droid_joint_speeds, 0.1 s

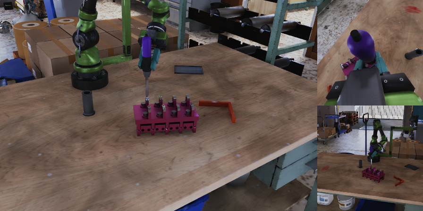R joints -30 11 -2 110 -72 71 86, 423 54 226, 46 -55 -70, -77 -64 0, 33. Camera 1270 -463 631, -72 49 -49, 55 84 2

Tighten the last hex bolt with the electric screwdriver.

[0.00, -0.01, 0.00, 0.03, 0.00, -0.02, 0.03, 1.00]
